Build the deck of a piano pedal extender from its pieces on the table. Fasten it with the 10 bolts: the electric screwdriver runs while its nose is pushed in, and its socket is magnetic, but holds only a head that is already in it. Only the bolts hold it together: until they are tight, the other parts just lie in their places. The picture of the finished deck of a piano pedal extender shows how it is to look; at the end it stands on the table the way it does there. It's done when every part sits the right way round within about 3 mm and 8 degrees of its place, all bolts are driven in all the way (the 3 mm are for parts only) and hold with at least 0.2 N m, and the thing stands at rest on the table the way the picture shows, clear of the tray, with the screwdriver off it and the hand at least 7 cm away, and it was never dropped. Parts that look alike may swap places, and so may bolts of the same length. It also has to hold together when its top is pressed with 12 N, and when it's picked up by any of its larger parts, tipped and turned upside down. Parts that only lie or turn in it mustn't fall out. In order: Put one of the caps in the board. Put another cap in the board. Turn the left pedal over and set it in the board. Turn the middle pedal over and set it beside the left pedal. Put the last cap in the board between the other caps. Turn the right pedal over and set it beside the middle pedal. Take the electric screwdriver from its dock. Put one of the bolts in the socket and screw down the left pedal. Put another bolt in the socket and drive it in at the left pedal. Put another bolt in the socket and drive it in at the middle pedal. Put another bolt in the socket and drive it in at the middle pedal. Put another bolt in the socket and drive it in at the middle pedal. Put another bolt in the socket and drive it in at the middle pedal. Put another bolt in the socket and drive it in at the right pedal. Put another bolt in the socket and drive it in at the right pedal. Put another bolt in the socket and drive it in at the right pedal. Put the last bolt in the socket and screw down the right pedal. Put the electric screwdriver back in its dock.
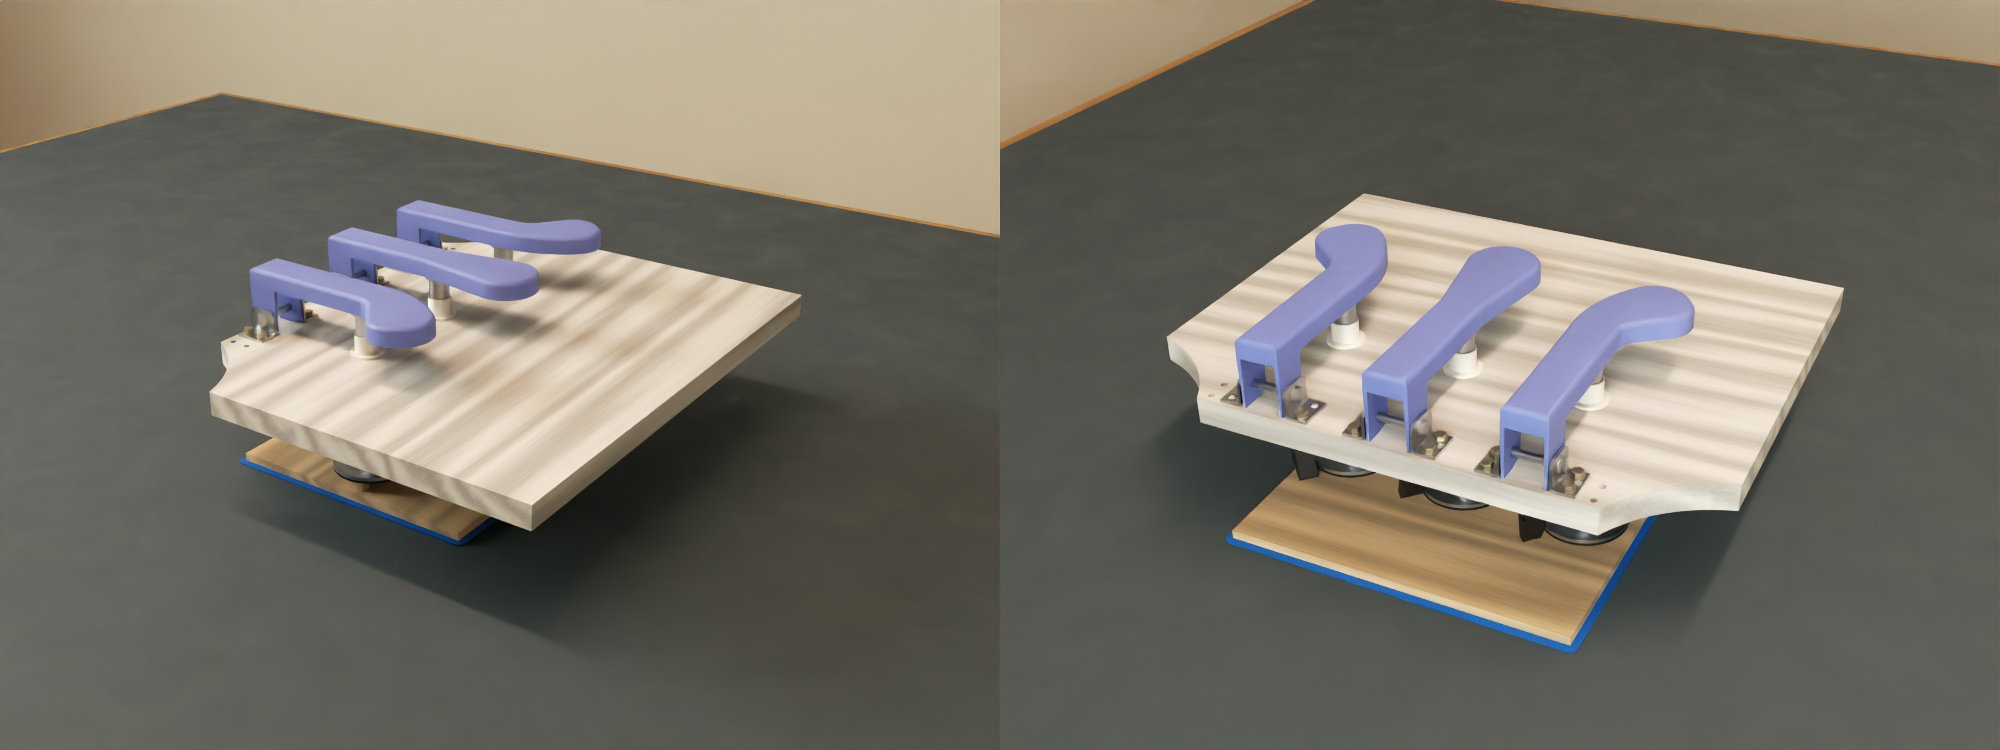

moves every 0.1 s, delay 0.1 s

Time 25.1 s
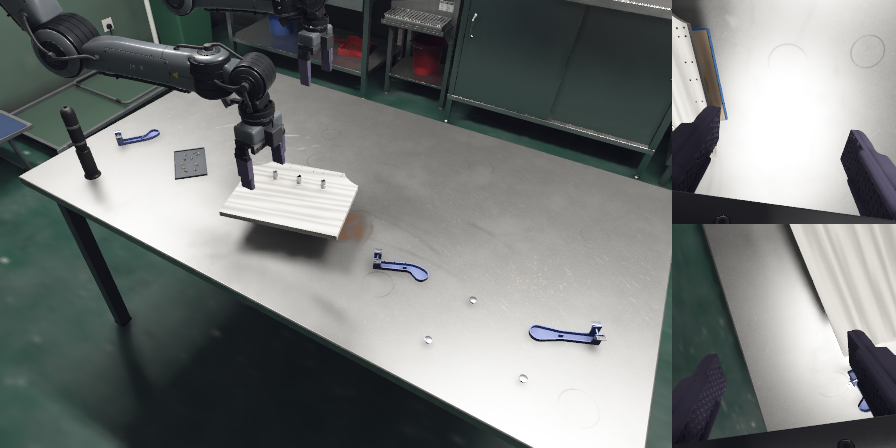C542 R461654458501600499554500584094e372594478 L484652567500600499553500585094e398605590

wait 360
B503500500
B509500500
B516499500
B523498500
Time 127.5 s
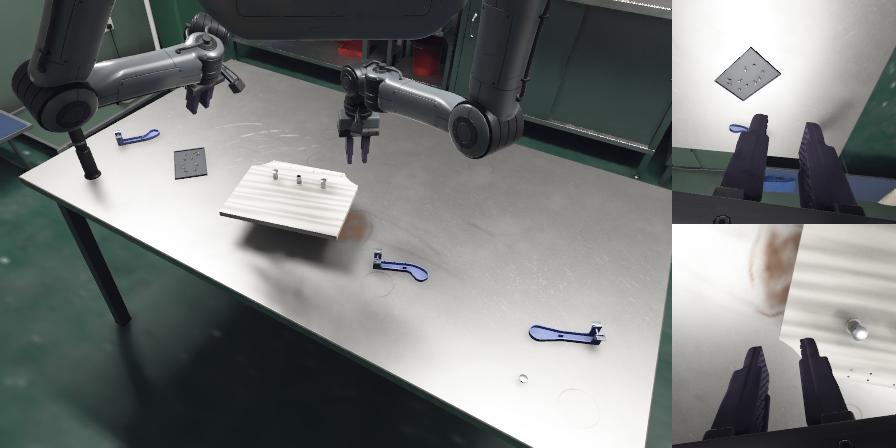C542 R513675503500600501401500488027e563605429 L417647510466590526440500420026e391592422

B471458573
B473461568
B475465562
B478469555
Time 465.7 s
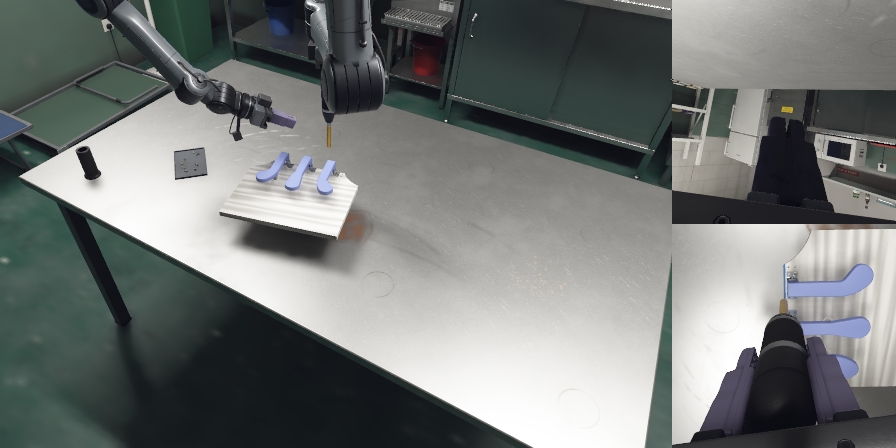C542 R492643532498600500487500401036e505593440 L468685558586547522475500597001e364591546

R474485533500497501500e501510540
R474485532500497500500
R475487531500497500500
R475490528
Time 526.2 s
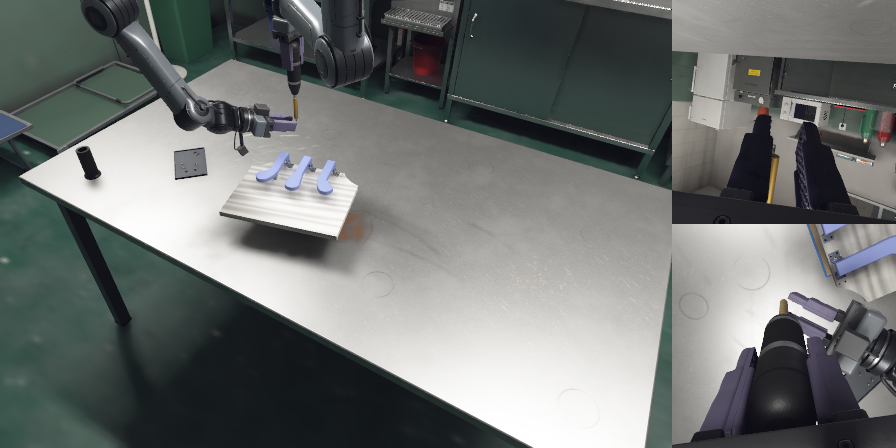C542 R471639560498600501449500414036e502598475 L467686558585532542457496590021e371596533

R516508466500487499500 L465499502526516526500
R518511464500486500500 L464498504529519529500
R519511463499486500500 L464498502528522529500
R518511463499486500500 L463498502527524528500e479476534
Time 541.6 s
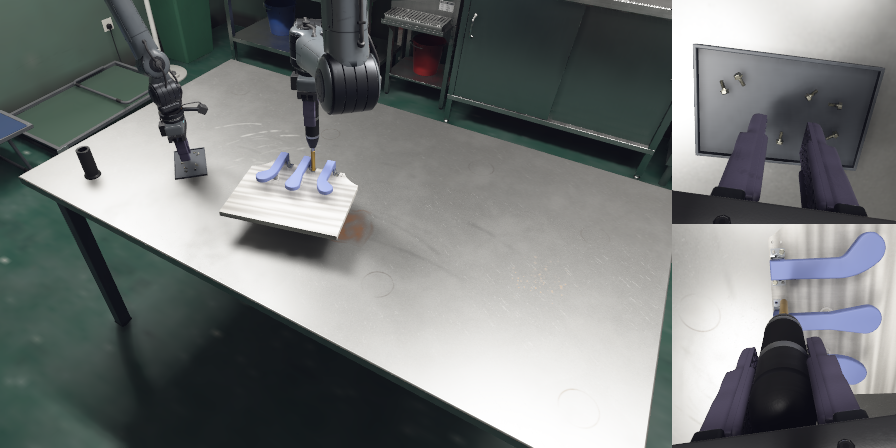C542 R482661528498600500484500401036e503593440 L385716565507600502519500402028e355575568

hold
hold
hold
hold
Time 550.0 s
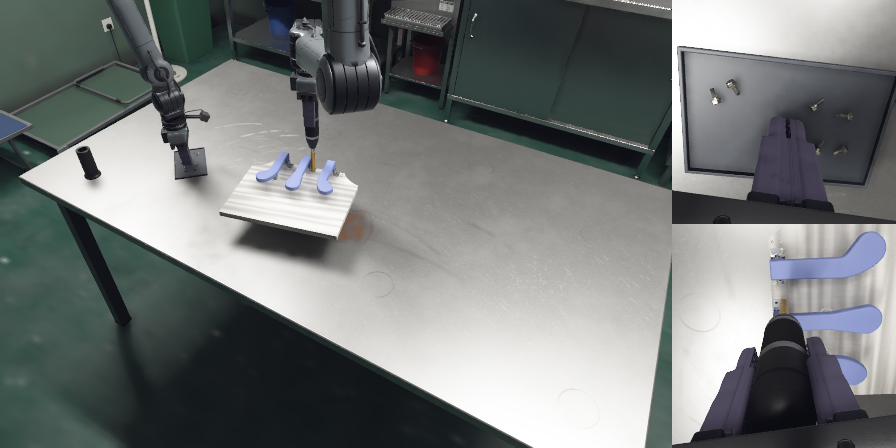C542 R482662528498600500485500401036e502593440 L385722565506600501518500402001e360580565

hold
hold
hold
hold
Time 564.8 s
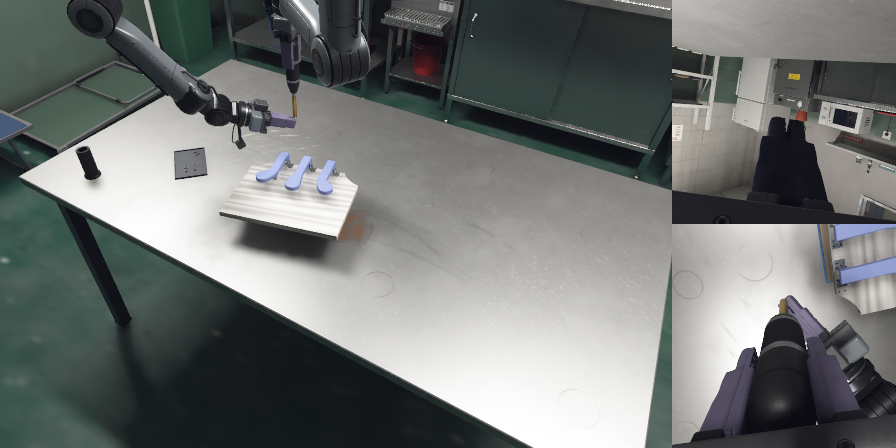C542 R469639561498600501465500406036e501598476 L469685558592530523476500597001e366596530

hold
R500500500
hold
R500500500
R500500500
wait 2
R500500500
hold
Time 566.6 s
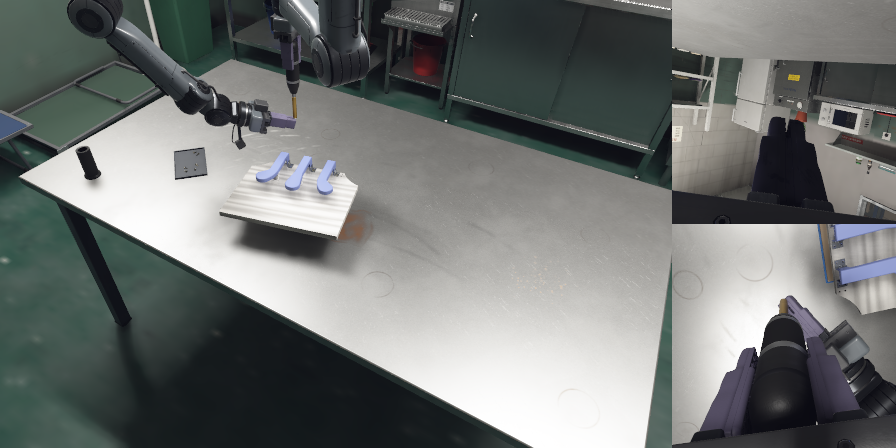C542 R469640561498600501465500406036e501598476 L469685558592531523476500597001e366596530

hold
hold
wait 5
L500500500500500500520
hold
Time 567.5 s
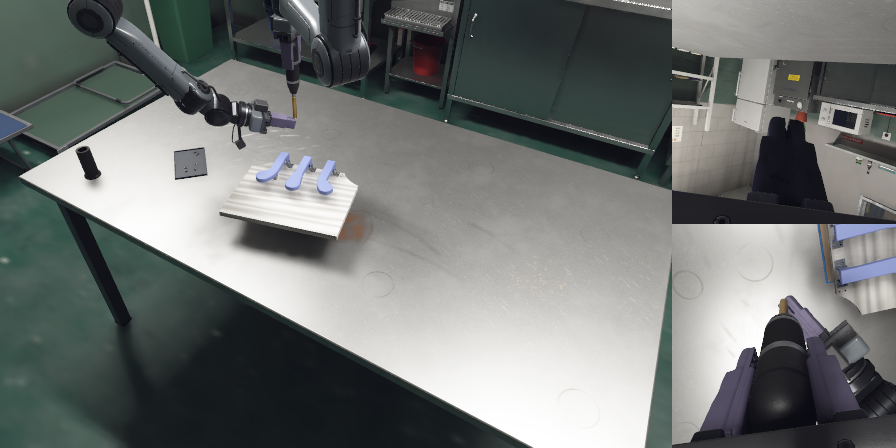C542 R469640561498600501465500406036e501598476 L469685558592531523476500597001e366596530

hold
hold
hold
hold
L500500500
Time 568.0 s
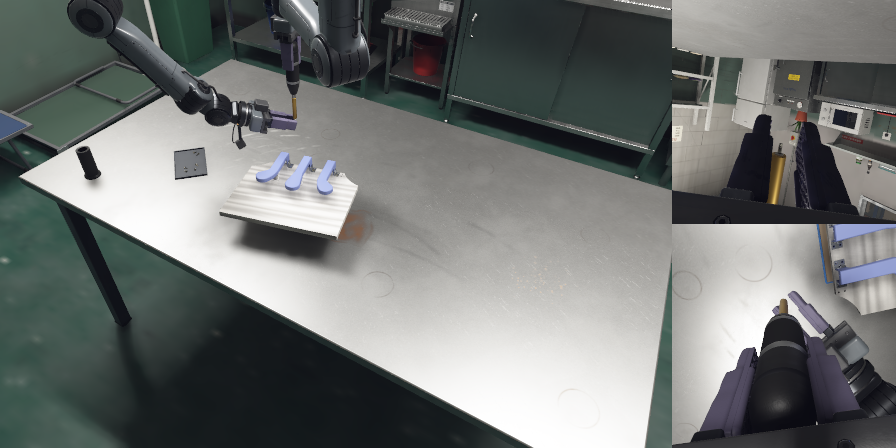C542 R469640561498600501465500406036e500598476 L469685558592531523476500597021e366596530

hold
hold
hold
hold
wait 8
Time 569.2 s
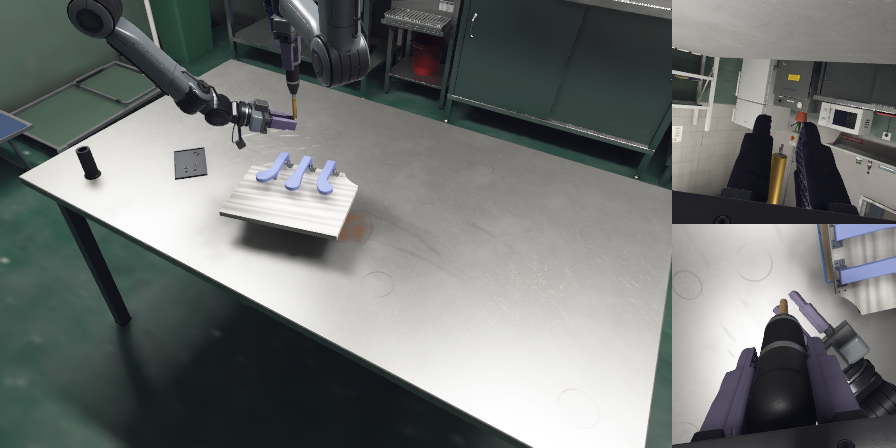C542 R469640561498600501465500406036e500598476 L469685558592531523476500597021e366596530

hold
hold
hold
hold
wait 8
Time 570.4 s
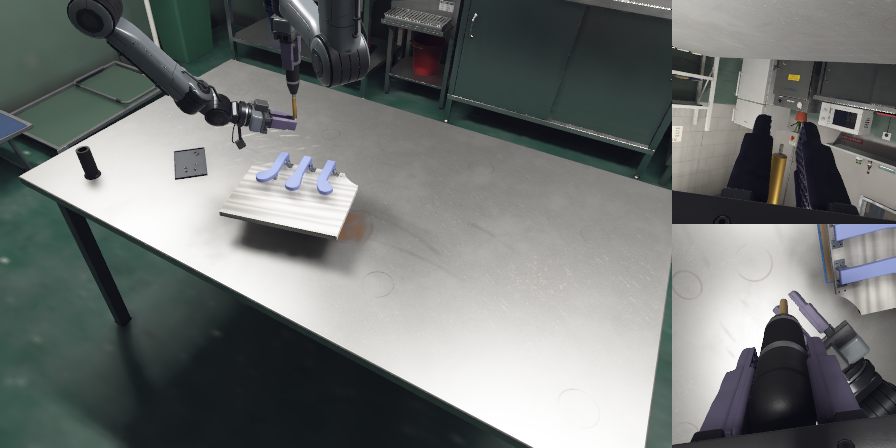C542 R469640561498600501465500406036e500598476 L469685558592531523476500597021e366596530

hold
hold
hold
L499500500500500500506
R501497492500498500500 L488502498496499500500
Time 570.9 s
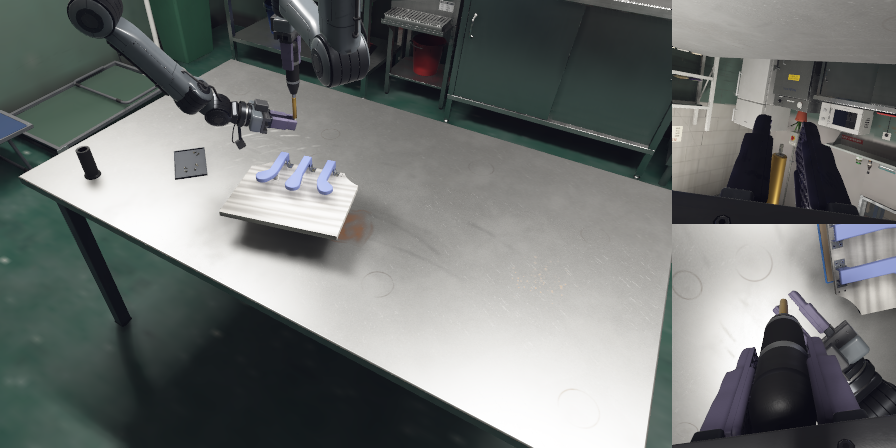C542 R469640561498600501465500406036e500598476 L469685558592531523476500597021e366595530

R503496482500496500500 L474505496490497501500
R504502470500494500500 L465510496479494504500
R505510462500492500500 L463512498467490507500
R506514458500492500500e514497460 L462513500461486508500e470489502
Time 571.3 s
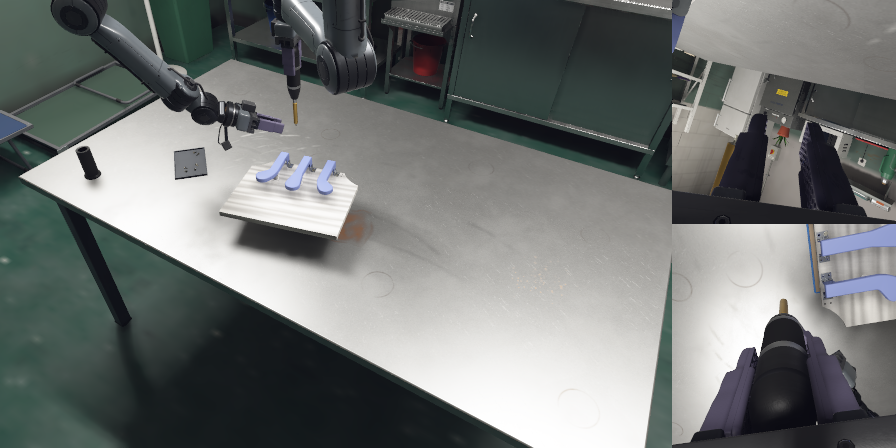C542 R470640552498600501472500404036e503598469 L457688557589540521468521592027e358594529

R507515458499492500500 L461514500460483509500
R506518467499493500500 L461514500462481510500
R504521478500496500500 L461514500463479511500
R501522489500498500500 L461514501465477512500
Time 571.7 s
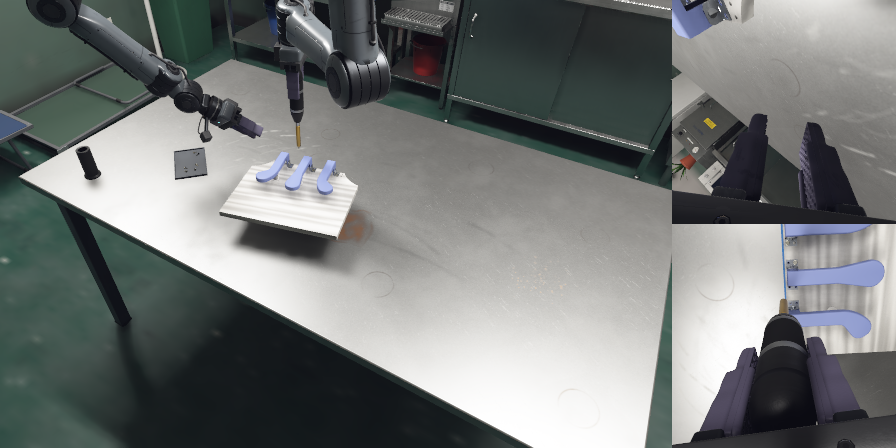C542 R473650535498600501483500401036e508596450 L439693557575566512438563547027e345588528

R501521496 L461513501467475514500
R500513500 L461512500469473514500
R500505499 L460513500470471515500e494497500
R500499500 L461513500472470516500
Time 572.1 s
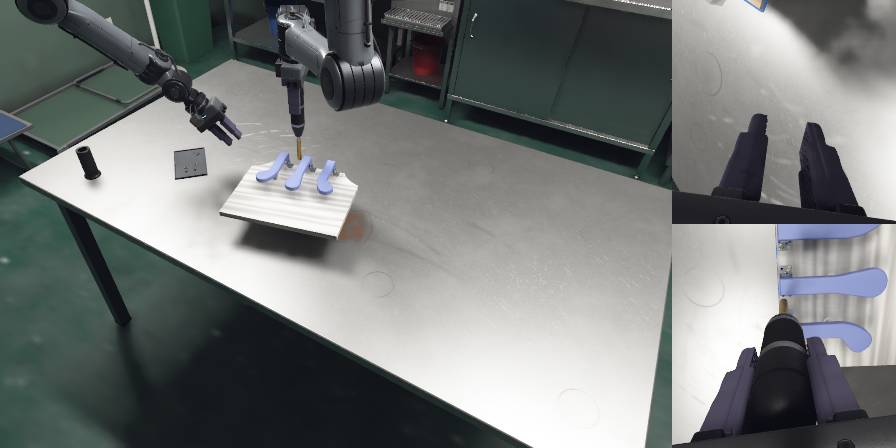C542 R473656534498600500484500401036e505595448 L424698557558581503419558494027e341587527

L461512501475468518500
L460512499477467519500
R500499500 L460512500480467519500
L465515501484470517500
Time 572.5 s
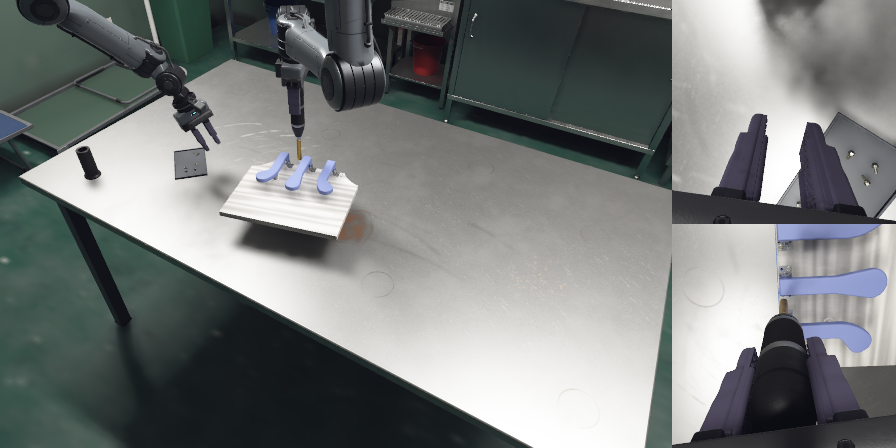C542 R473656534498600500484500401036e506595448 L405704558532595492428518433027e342587525

L473520500488476515500
L485523500493485509500
L495523501
L498515500
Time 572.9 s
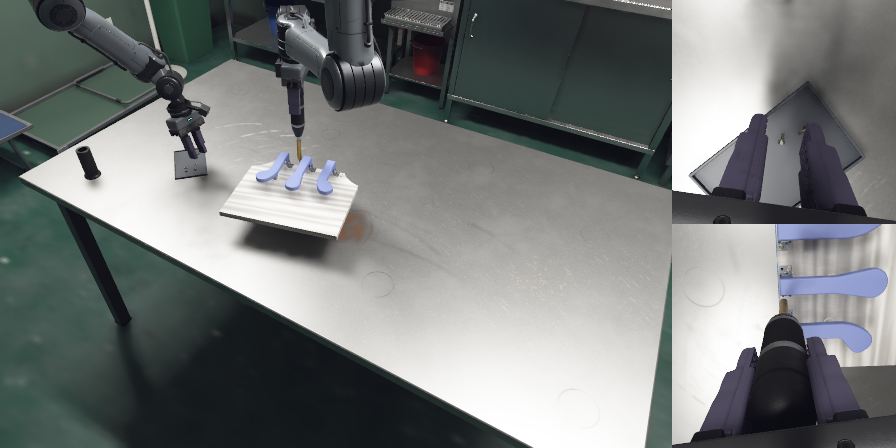C542 R473656534498600500484500401036e506595448 L397712559521597487445500416027e348590526

R500499500 L500505500
hold
hold
hold
L500500500500500501500
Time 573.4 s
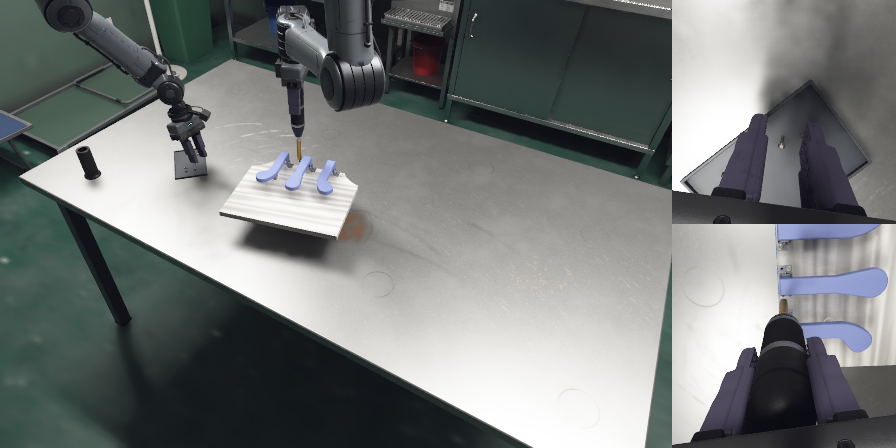C542 R473656534498600500484500401036e505595448 L397715559521597487445501417027e351591527

hold
hold
hold
hold
hold
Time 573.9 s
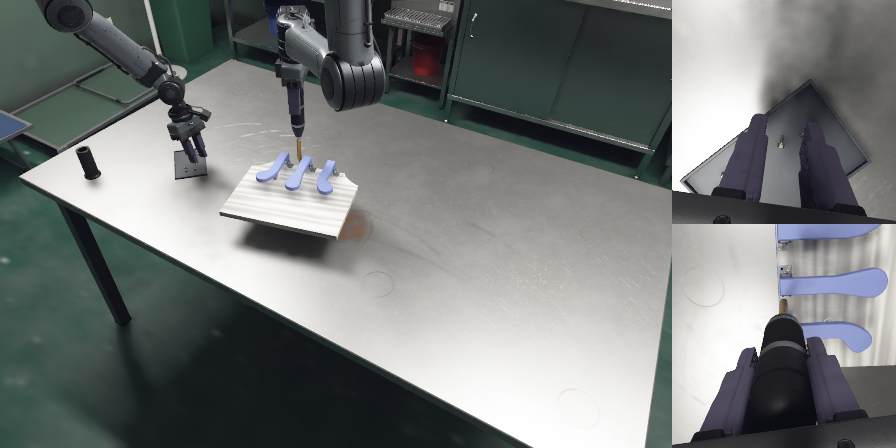C542 R473656534498600500484500401036e505595448 L397715559520597487445500417027e351591527

hold
hold
hold
hold
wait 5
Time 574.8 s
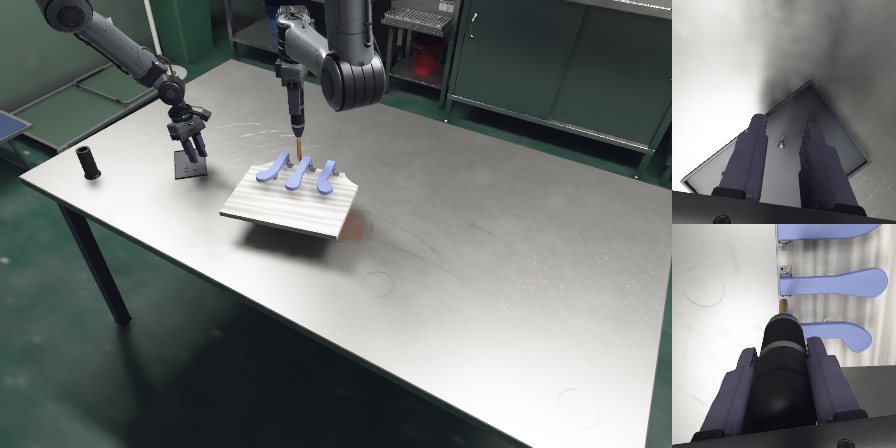C542 R473656534498600500484500401036e505595448 L397715559520597487445500417027e351591527

hold
hold
hold
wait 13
L500501500500500500481
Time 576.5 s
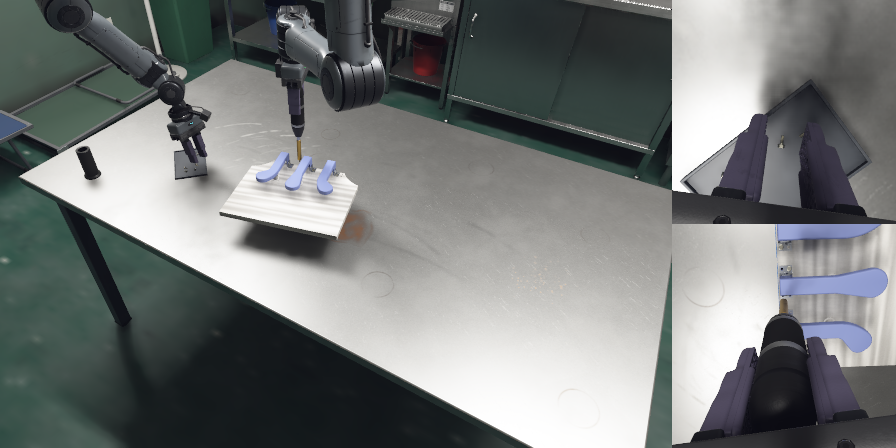C542 R473656534498600500484500401036e505595448 L397715559520597487445500417027e351591527

R501502501 L500505499
R502506501 L500510498500501500500
R501506500 L500511498
R501503500 L500510499500501500500
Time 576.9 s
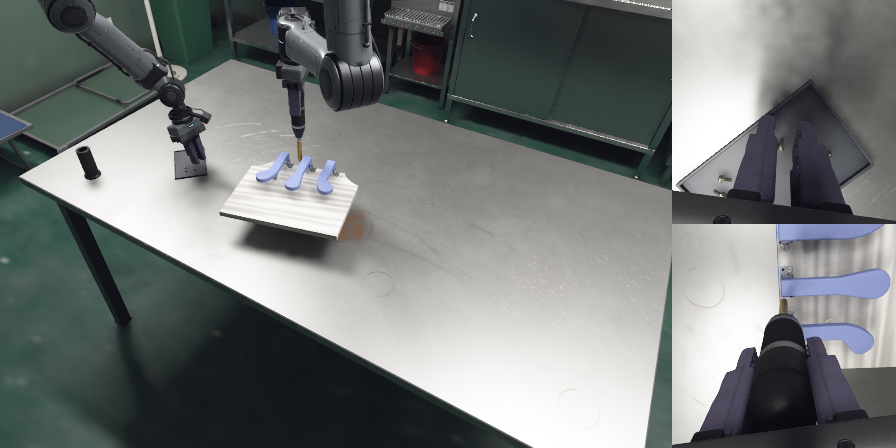C542 R473658534498600500484500401036e505595448 L397717559520597487444500417009e353592528

R501501500 L500507501
R501500500 L500505501
R501500499 L500504500
R501500499
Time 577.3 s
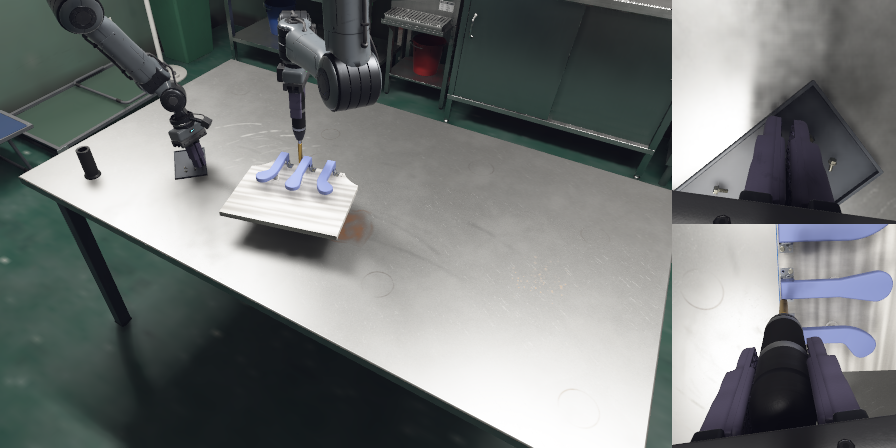C542 R473659534498600500484500401036e504595448 L397721558520597487444500417007e357593530

R500500500 L500501500
R500501500 L500501500
hold
L500501500
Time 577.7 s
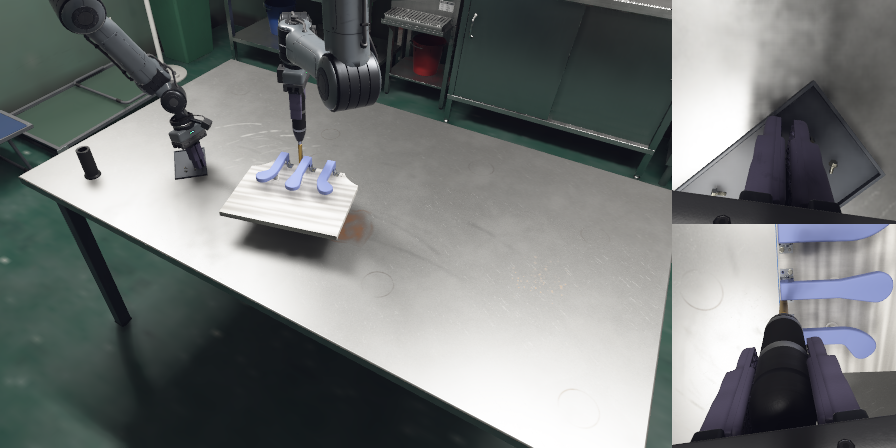C542 R474660534498600500484500401036e504595448 L397721558520597487444500417007e357593530

L500501500500500500493
R500499500
hold
hold
hold
